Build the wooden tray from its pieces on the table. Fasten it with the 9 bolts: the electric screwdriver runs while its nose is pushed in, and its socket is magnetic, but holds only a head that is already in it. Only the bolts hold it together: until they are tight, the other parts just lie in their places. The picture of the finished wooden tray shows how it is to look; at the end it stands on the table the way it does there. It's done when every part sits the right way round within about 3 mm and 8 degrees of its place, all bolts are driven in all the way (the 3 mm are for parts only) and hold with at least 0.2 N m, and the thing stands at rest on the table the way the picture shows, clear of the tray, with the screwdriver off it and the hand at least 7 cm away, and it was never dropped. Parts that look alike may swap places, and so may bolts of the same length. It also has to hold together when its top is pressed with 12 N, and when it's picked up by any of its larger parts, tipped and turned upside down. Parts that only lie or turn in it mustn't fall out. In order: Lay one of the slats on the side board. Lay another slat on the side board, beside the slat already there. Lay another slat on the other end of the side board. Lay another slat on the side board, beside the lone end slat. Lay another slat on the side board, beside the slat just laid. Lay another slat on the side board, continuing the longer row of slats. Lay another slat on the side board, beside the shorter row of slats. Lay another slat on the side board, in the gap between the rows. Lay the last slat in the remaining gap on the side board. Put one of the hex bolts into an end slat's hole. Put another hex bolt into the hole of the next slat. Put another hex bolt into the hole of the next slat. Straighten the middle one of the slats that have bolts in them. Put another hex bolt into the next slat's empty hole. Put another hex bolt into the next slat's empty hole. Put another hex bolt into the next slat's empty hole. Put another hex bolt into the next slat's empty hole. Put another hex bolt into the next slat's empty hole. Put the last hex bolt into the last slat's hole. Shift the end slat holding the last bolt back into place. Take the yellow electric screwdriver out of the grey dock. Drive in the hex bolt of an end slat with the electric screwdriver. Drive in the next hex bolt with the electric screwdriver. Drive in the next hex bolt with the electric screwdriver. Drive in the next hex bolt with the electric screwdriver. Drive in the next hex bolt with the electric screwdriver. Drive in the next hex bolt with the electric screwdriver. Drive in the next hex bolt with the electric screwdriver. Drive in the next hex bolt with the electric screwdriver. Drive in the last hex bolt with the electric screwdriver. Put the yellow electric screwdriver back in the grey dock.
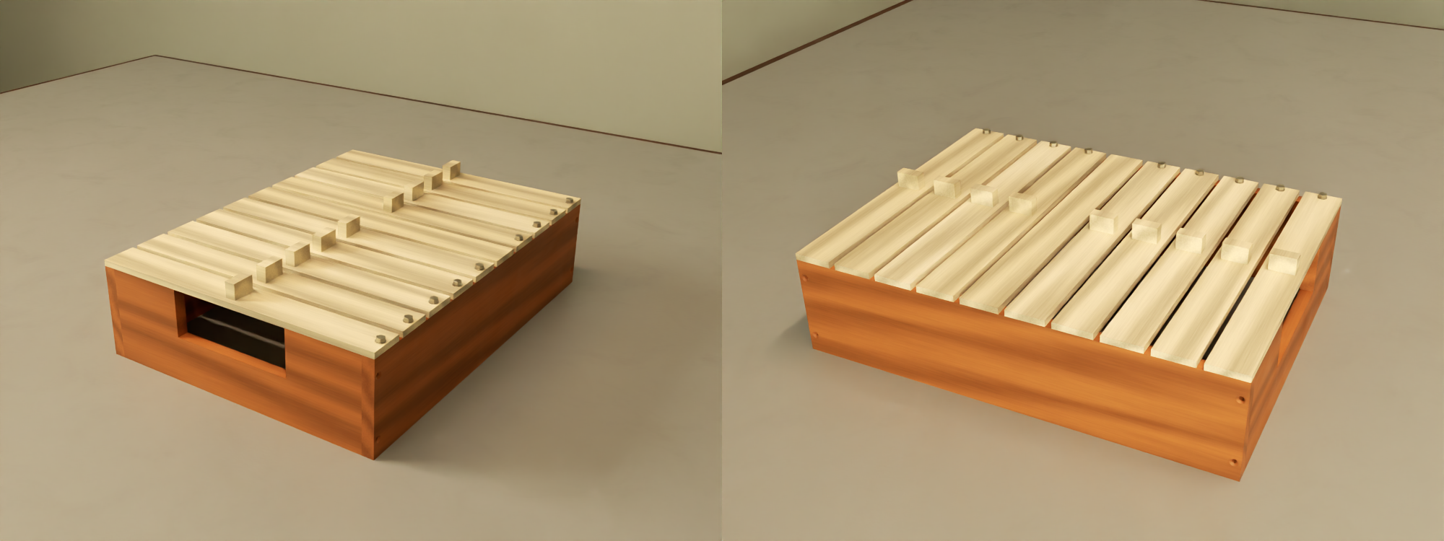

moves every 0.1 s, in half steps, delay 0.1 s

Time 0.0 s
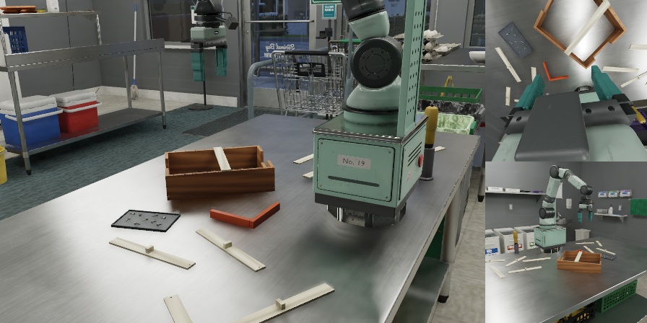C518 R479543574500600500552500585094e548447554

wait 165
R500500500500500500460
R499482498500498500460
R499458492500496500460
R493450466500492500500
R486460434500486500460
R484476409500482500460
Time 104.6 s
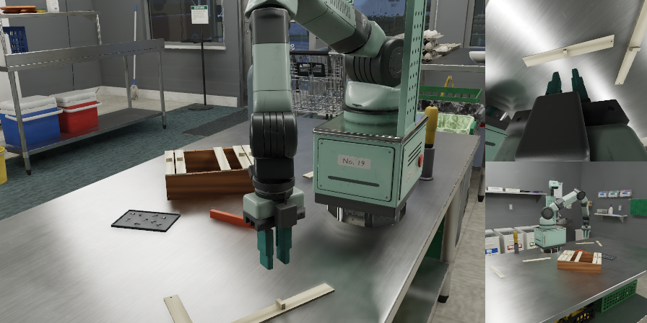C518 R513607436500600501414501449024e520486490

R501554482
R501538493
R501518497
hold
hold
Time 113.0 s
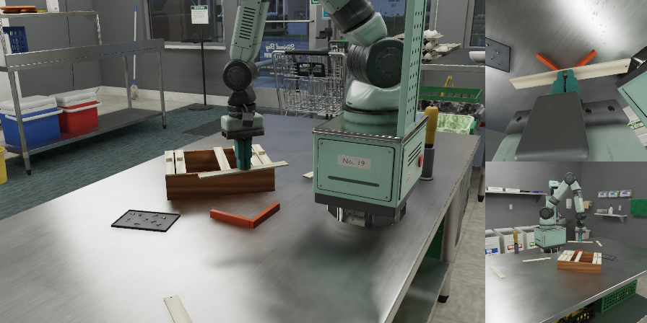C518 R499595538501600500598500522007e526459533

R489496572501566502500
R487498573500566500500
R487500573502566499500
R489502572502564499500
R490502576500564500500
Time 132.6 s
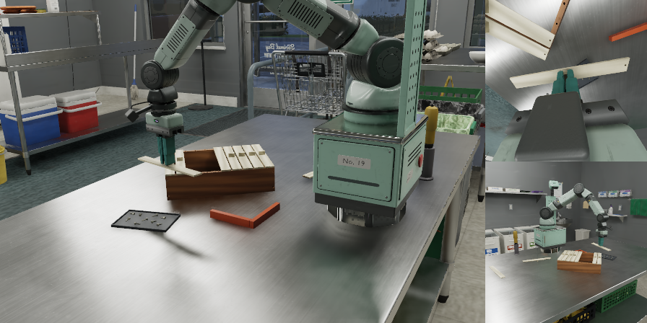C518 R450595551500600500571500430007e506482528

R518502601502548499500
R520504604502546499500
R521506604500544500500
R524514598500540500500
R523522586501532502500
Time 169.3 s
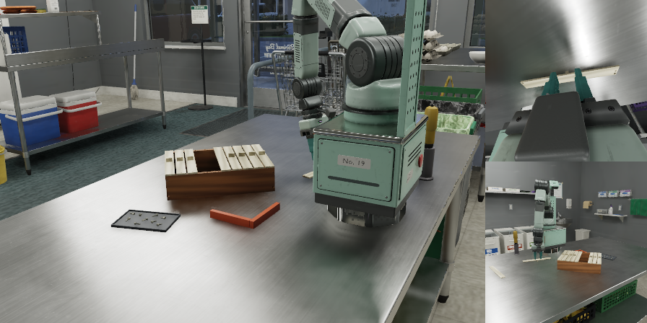C518 R561617618519596481572500569034e550481611

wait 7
R500502500
R499510498
R499520498
R499524498
R500524500
R500524500
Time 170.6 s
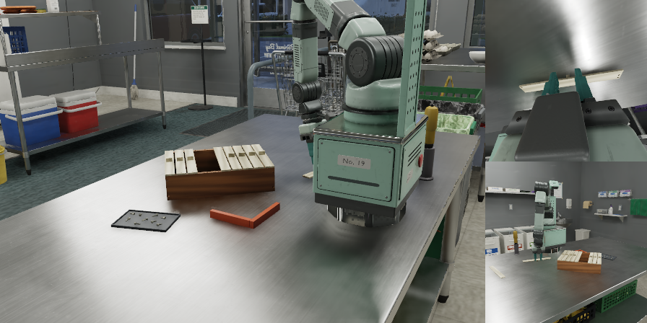C518 R561621617519596481572500569034e549485614

R504522498
R506512493
R511502489
R512494486
R512488486
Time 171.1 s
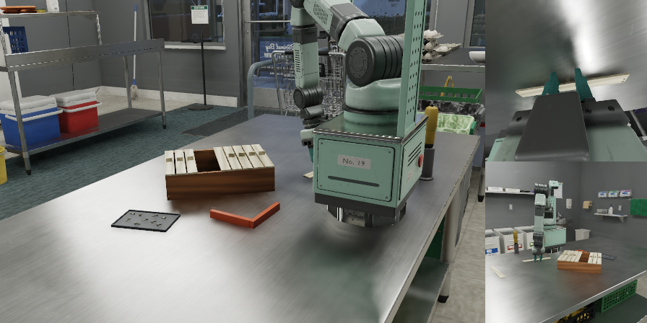C518 R563624616519596481572500569034e549487615

R513488484
R515492483
R516496482
R517496484
R516494482
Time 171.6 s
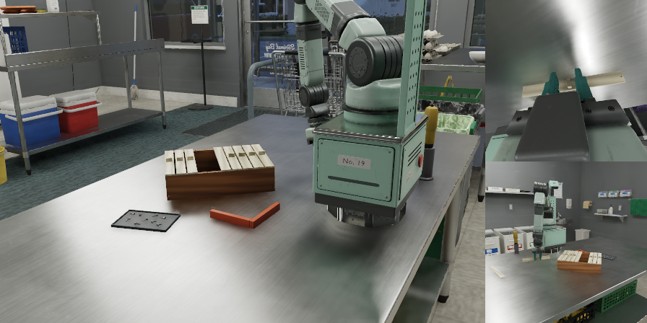C518 R567622611519596481572500569034e551484614

R515494483501500502490
R516494482504500505500
R519492483510500509500
R520488481514500514500
R521486478516500517500
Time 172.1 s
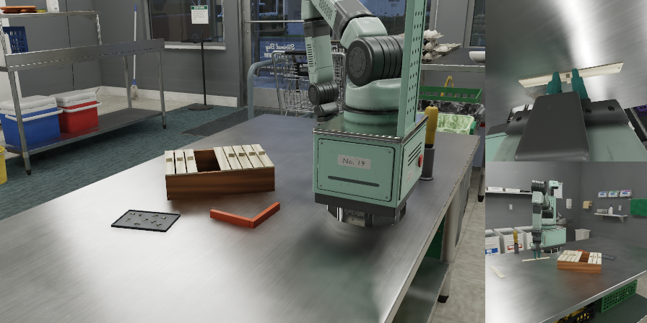C518 R572620606512598487572500569024e557481614

R518486482515500515500
R514486488511500511500
R506492493507500506500
hold
hold
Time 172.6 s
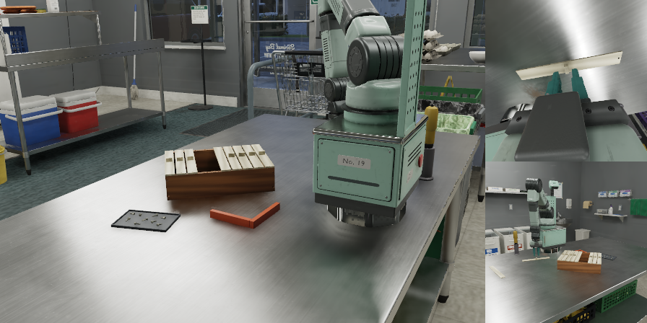C518 R574617603504600496572500569024e565478614

hold
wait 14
R500504500
R501518502
R501532502500498500500
R502534499
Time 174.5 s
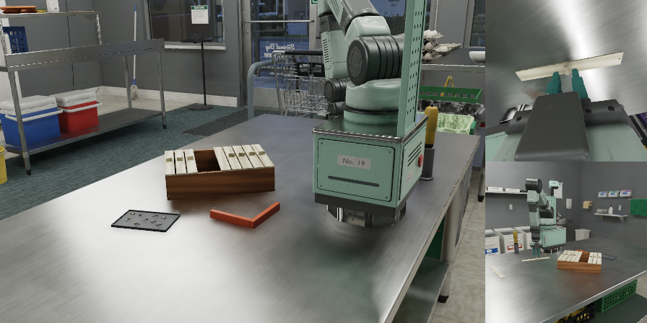C518 R574619604504600496572500569024e565479616

R500528500
R500514500
hold
R500500500
R500500500500500500476
hold
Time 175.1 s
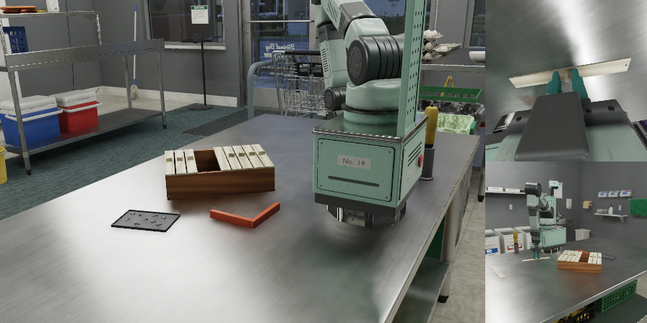C518 R574624604504600496572500570024e564486619

hold
hold
hold
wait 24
R498482501500502500500
R497454503500506500500
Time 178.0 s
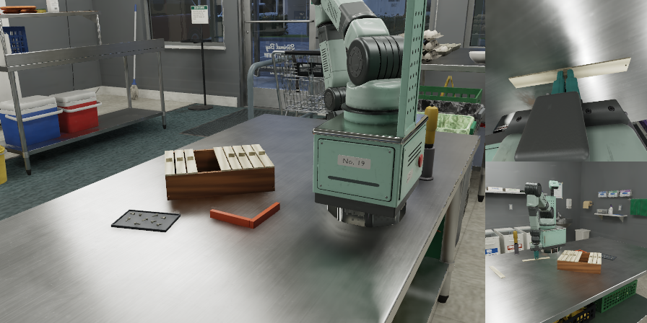C518 R574624603504600496572500570007e564484618

R485432515500516500500
R468420528500528500500
R450426542498536501500
R435440553498542501500
R426454557500546500500
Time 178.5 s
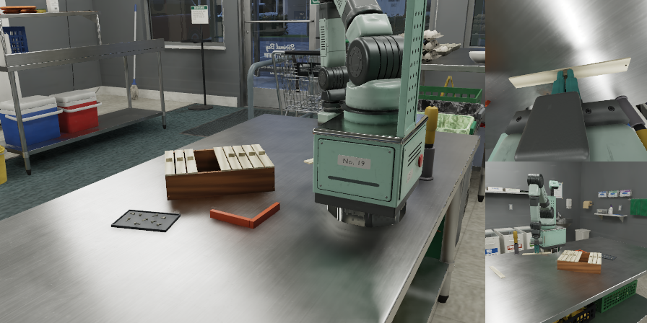C518 R568608609503600495583500555007e566468606

R421464555500548500500
R415470551500550500500
R410474544500554500500
R408480534500554500500
R406484528501556502500
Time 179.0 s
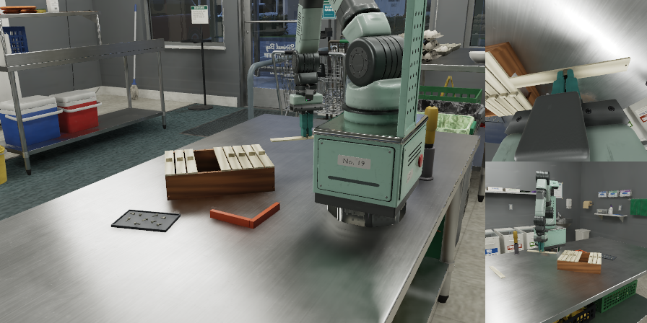C518 R547598623501600494599500513007e554464597

R406488519501556502500
R402490510500556500500
R401492502500556500500
R401494496500558500500
R403496486500558500500
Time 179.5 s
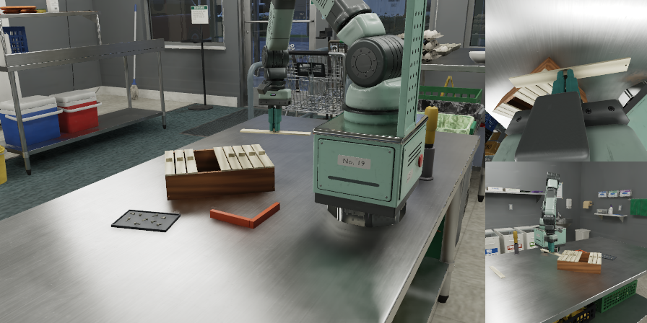C518 R519595627498600494591499458007e534468588

R407500474500556500500
R409500462503554501500
R415500451503552501500
R417498441500552500500
R420498432500550500500
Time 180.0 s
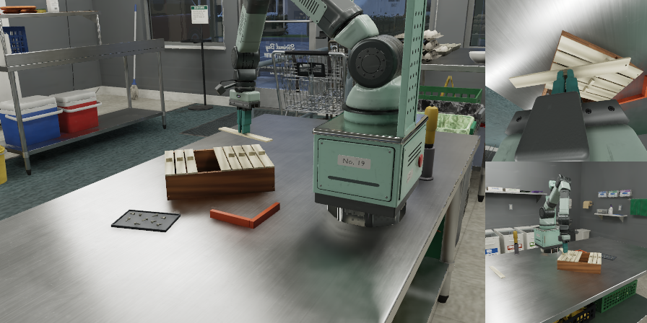C518 R497594620496600497563500422007e522471577

R424502426500546500500
R431506423500542500500
R438516424500538500500
R452526436501530502500
R470536458501520502500
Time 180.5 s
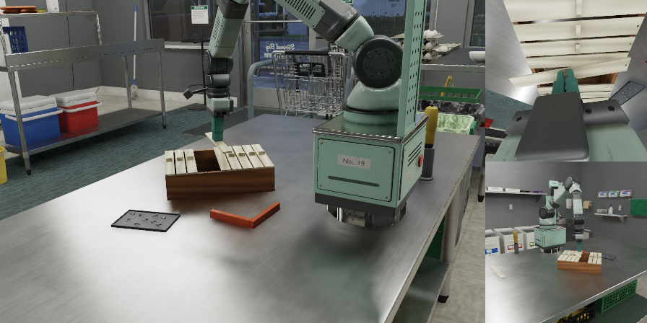C518 R478596600495600499526500404007e511475559

R487542479500510500500
R497534493
hold
hold
R500500500500502500500
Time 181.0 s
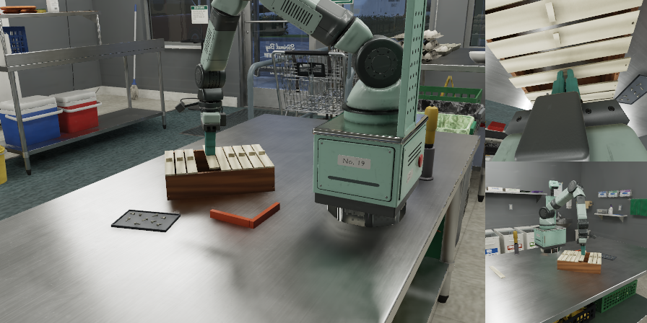C518 R474604594495600499517500401007e507480556

R500500500
hold
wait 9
R501502502
R502504504
R501508502
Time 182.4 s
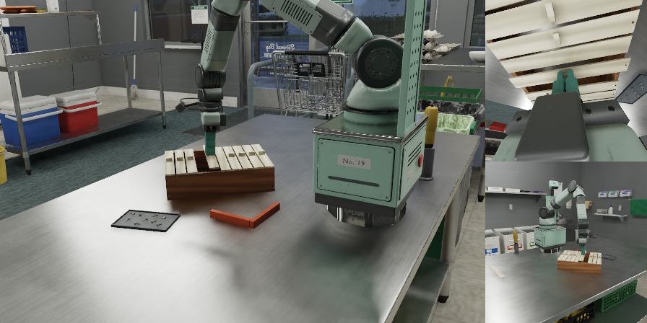C518 R474604595495600499516500401007e507480556

R501510502
R500510500
R500506500
R500504500
R500504500
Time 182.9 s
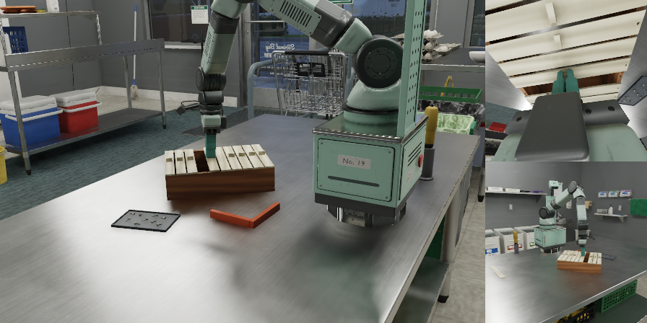C518 R474606595495600499516500401007e506481557

R500504500
R500506500
hold
hold
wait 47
R498502501500500500517
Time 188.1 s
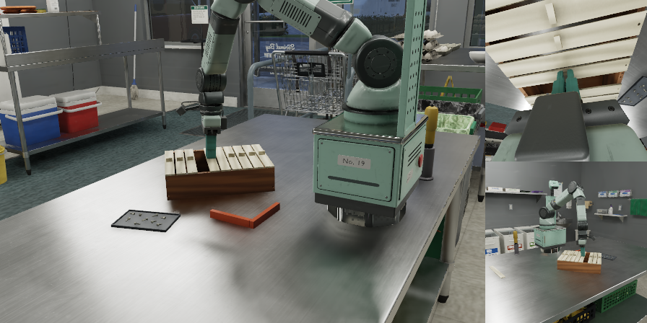C518 R474606595495600499516500401007e506482557

hold
hold
hold
R500498500
R503480503500498500500
R508460510
